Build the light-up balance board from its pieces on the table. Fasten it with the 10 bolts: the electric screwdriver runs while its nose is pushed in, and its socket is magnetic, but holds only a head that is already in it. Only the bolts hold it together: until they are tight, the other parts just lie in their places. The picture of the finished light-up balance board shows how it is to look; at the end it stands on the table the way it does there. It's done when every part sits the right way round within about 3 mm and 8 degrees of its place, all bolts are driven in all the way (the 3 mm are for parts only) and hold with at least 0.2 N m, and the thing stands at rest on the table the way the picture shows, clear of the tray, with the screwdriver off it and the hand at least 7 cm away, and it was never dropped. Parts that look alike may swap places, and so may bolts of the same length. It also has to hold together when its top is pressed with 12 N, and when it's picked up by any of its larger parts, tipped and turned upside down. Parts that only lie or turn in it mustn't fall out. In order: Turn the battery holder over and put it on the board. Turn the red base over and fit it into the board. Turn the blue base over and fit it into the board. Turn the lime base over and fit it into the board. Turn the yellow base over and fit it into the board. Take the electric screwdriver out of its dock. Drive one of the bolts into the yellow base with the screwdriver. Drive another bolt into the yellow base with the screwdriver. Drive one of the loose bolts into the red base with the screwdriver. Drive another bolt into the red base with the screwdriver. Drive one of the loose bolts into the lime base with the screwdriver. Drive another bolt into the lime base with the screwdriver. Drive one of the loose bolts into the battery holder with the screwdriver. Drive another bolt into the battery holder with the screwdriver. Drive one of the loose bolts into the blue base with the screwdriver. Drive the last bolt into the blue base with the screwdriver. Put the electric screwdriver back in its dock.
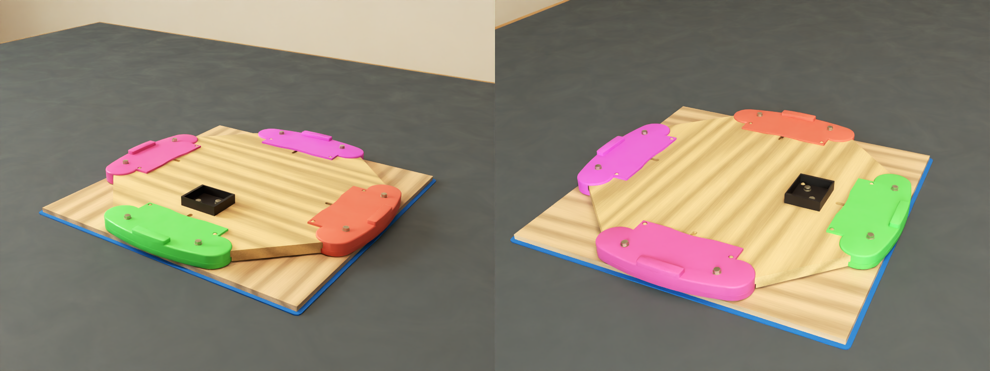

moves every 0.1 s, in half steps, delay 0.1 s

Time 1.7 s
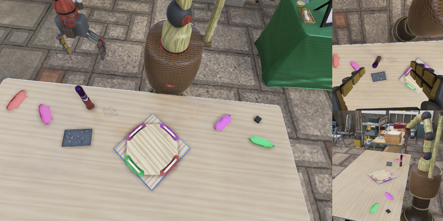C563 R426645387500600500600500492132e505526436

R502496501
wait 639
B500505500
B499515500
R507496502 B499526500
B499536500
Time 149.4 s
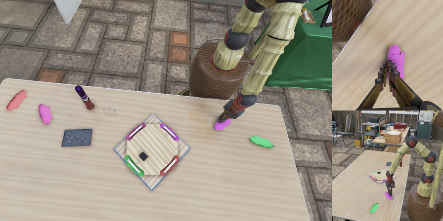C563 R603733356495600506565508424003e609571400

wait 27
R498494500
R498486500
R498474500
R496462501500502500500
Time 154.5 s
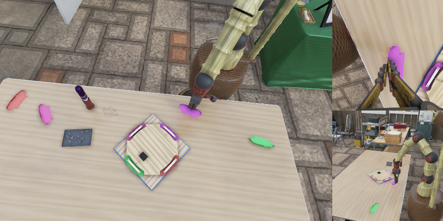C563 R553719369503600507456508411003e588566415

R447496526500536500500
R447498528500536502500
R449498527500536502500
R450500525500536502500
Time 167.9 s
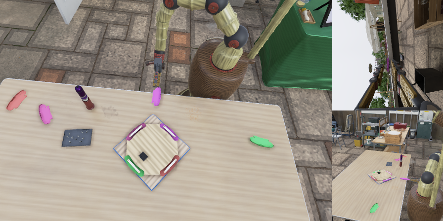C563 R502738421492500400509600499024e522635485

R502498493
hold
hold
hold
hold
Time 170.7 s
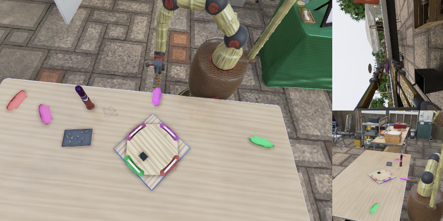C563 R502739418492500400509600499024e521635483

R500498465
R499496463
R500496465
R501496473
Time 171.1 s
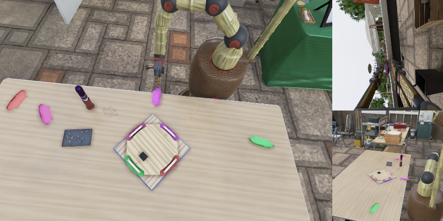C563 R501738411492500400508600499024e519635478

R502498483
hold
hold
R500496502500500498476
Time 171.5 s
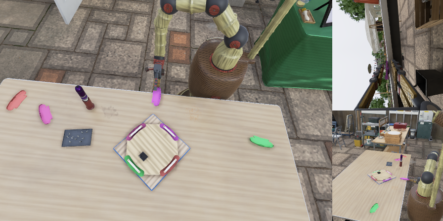C563 R501739408492500400508600499024e518635474

R502496500
hold
hold
hold
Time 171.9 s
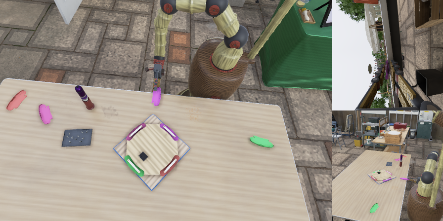C563 R501738408492500400509600499007e518635474

hold
hold
hold
hold
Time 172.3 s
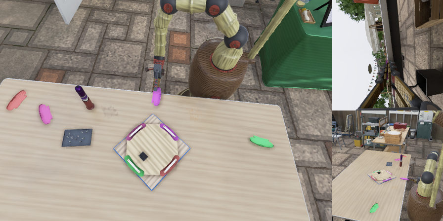C563 R501738408492500400509600499001e518635474

hold
hold
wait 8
R502488500
R502476500
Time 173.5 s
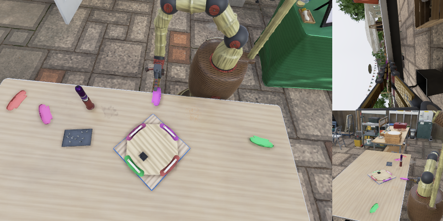C563 R501738408492500400509600499001e519634474

R500462500500500506500
R500450500499500515500
R502450500502500524500
R502458500502500533500
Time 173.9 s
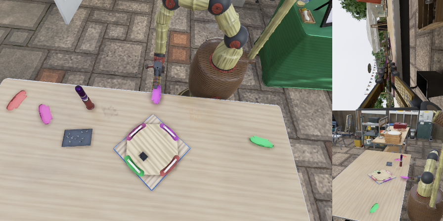C563 R501729408491500400500600500001e521625473

R502474500503498547500
R500488500503498561500
R500496500505500577500
R500498500506500591500
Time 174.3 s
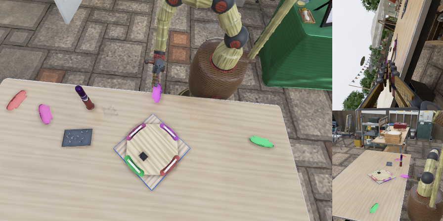C563 R501726408492500400465594502001e523623473

R502496500507500601500
R502496500507500603500
R502496500507500601500
R502498501509500601500
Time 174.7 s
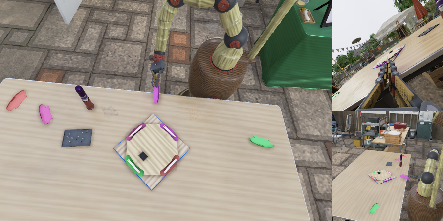C563 R501726408492499400412546507001e526624472

R500498502507500603500
R500496500507500603500
R502496500507500601500
R502496500509500601500
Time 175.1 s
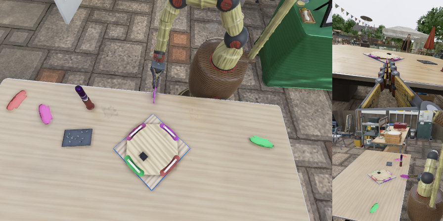C563 R502726408492499400407465508001e529624471

R502498501509500603500
R502498501507500603500
R502496501507500593500
R500496500506500581500
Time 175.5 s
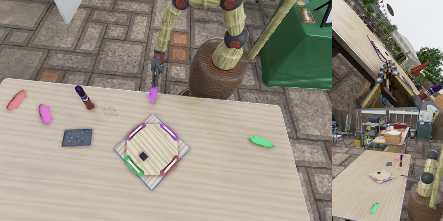C563 R502726408492500400454411504001e533625470

R500502500504500565500
R502514500501500547500
R500528500499502537500e502540500
R500538500500502535500
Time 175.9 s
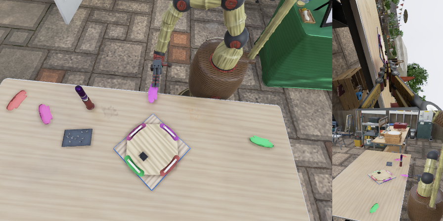C563 R502729408492498400491400502001e534630470

R502538500500502533500
R500532500500500527500
R500524500500500516500
R500508500
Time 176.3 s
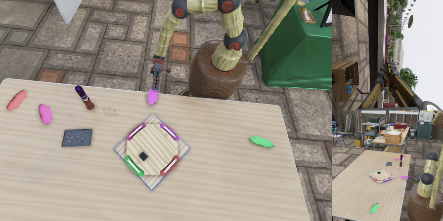C563 R501737408492497400511401503001e533638470

hold
hold
hold
hold
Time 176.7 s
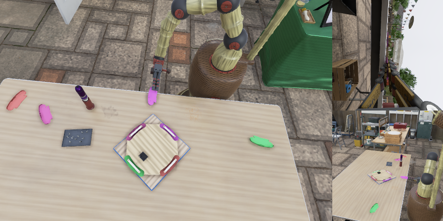C563 R501737408492497400511401502001e533638470

hold
R502498500
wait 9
R502500500499500502500
R502506500497500503500
R502506500
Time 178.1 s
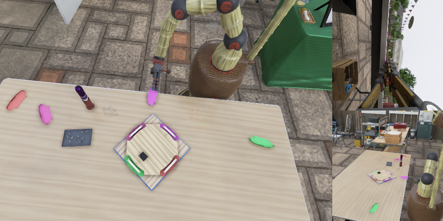C563 R501738408492496400512401503001e532640470

R504504499500500500518
R504500499
hold
hold
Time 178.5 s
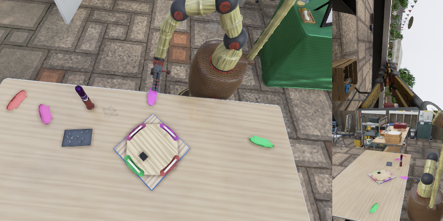C563 R502739408492495400512401504001e532641470

hold
hold
hold
hold
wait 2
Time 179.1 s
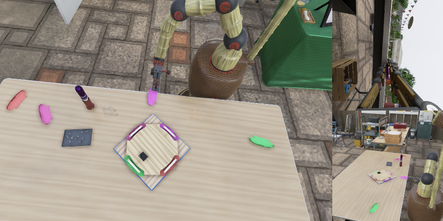C563 R502739408492495400512401504015e532641470

hold
hold
hold
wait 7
R501498506
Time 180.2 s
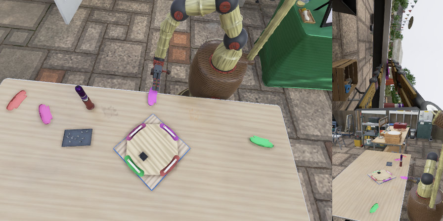C563 R502739408492496400512401503024e532641470

R501500514
R503500528
R504498542
R504492549
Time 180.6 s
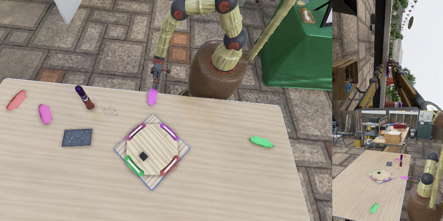C563 R502739412492496400512401503024e533641472

R506484550500498500503
R505474538502494500500
R503468520506490500500
R500468502513484501500
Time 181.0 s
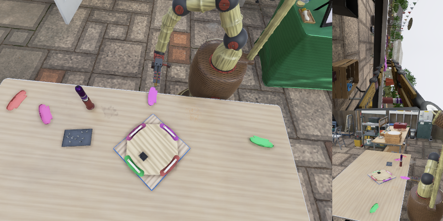C563 R503736422494497400512401503024e535639479

R500472492516478500503
R497476486521474501495
R496478484521470503500
R498482482523470502500
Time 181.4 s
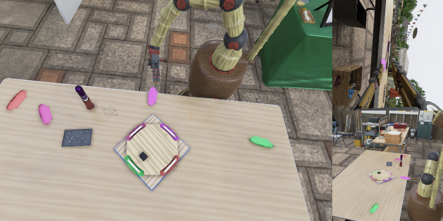C563 R502731420510510401513401492024e535630476

R498484484524470504500
R498486484524472506500
R498486484524472506500
R498486484524474506500
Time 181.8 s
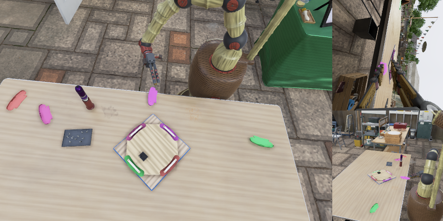C563 R501728417530527409519404478022e534621468

R497486486525474510500
R499488486526474512500
R497488486526474512500
R497488486524476513500
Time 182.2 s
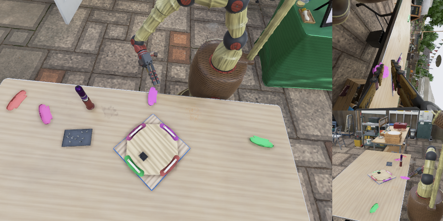C563 R501726413544545423531411465022e535614459

R496488484524476515500
R499490486525476517500
R499490486523476519500
R497490486523476519500
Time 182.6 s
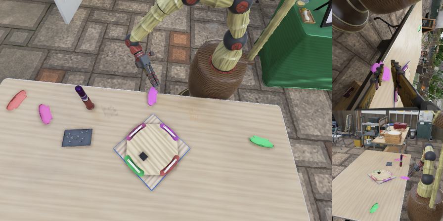C563 R500725410550565443549424457022e539605448

R497492486524478521500
R497492486522478521500
R497492486520478524500
R495492487519478526500
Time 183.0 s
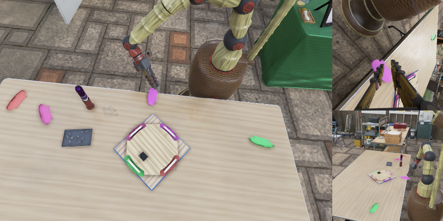C563 R499724407548579461565438455022e543600442

R495494487517478527500
R495494487517478527500
R495496487517480527500
R494494485513480528500
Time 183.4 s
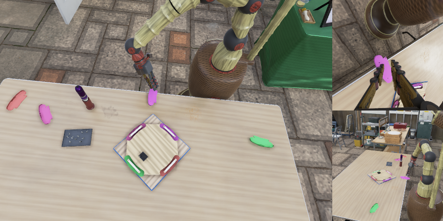C563 R497723404536591479582458460022e550594436

R495496487512480530500
R495496487512480530500
R497498486510480531500
R494498485508478531500
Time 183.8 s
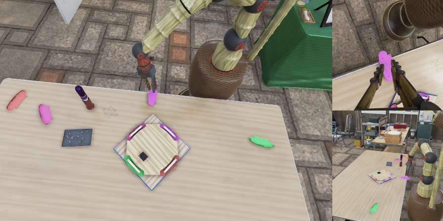C563 R495723401518598491593480470022e559589432

R494500485508478531500
R494502485505480530500
R495506487503482528500e536502497
R496510491501486522500
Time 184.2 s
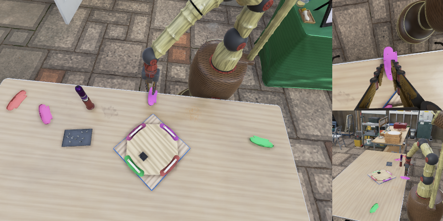C563 R493725397495600498599505486022e570587430

R499516494502490516500
R495514495500494510500
R500516498
R502508500
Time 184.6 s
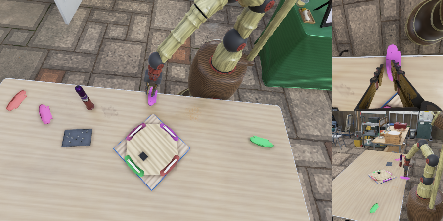C563 R493728396487599498599513491022e571588429

R502500500
hold
hold
hold
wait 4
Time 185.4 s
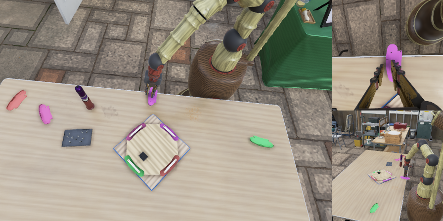C563 R493729395487599498599513491022e571588429

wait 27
R502498501
R501502504
R501508504
R500510502
R500508500
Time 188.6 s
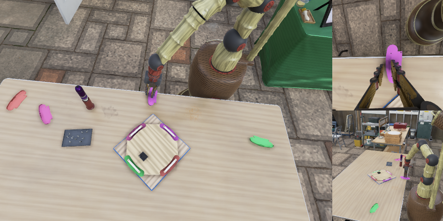C563 R493731396487599498599512491022e570589428

R500504500
R500502502
R500500502500500500485
hold
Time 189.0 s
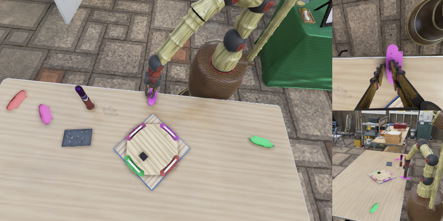C563 R492732395487599498599513491022e569590428

hold
hold
hold
hold
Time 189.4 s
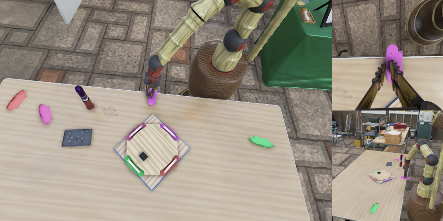C563 R492732396487599498599512491009e569590428

hold
hold
R502498501500500500497
hold
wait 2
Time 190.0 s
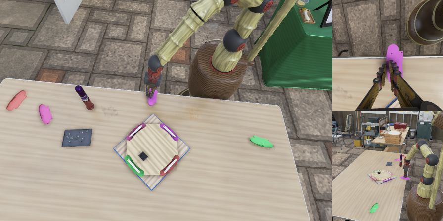C563 R492732396487599498599512491009e569590428

hold
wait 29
R502494501
R500488502
R500474500
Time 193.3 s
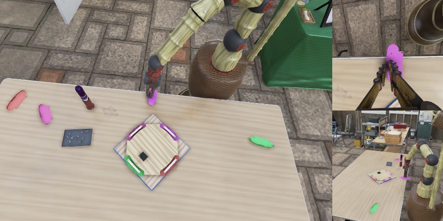C563 R492732396488599498599512491009e569590428

R502460500498502500500
R505452495498508500500
R508454490498514499500
R512462483498520499500
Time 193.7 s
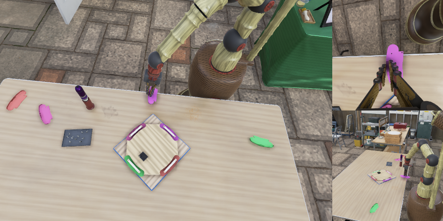C563 R492725395487599498599513489009e572587429

R515472476497528497500
R518482473497534497500
R519488470495536497500
R521490470495536497500
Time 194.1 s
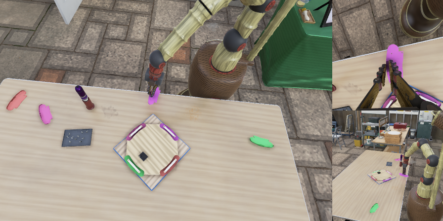C563 R495720390488599498595511470009e575584428

R523490468495536495500
R523492468495538495500
R520494466495538497500
R521492468495538497500
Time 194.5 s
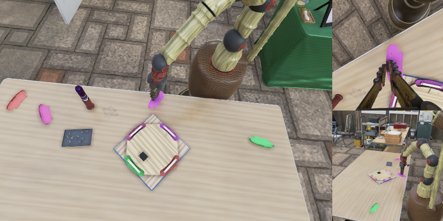C563 R500719382491600498581506442009e576584425

R521492468495536497500
R521492468495536497500
R523494468497538497500
R523494468497538497500
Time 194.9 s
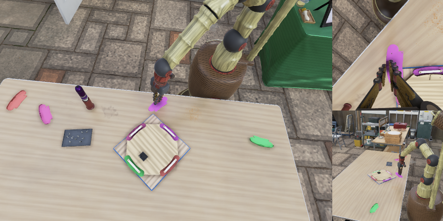C563 R504718375492600498565504424009e577584424

R521494468497538497500
R521494468495538497500
R521496468497536495500
R521496468497536495500
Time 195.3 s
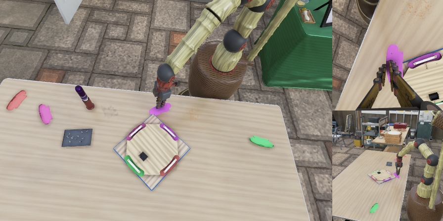C563 R509717367494600498538501407009e577584420

R519496468497538497500
R519496470498538499500e503510487
R521496470497536497500
R523498469497536497500
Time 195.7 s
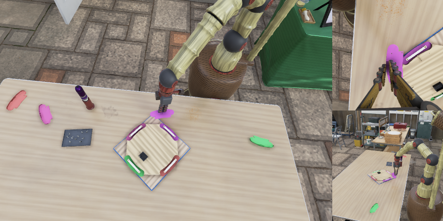C563 R512717361495600498515499401009e578585418

R521498468499538496500
R521500468499538496500
R520500466500538498500
R522498466500538498500
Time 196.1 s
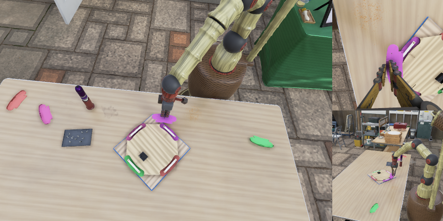C563 R517718353498600499483498401009e578587413

R520498466497536497500
R521500468497536497500
R521502468500538498500
R522500466500538498500
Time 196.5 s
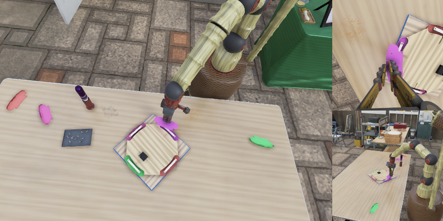C563 R520718346499600499460499408009e578587410

R521502468500536498500
R518506473500532498500
R515514478500526498500
R511520485500520498500
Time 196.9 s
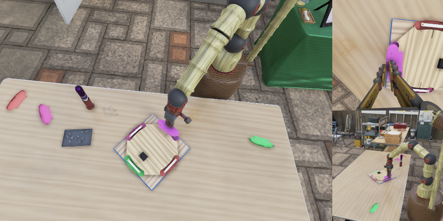C563 R524720339500600500438500422009e578589406

R508524492500512498500
R505522497
R502518501
R502508501
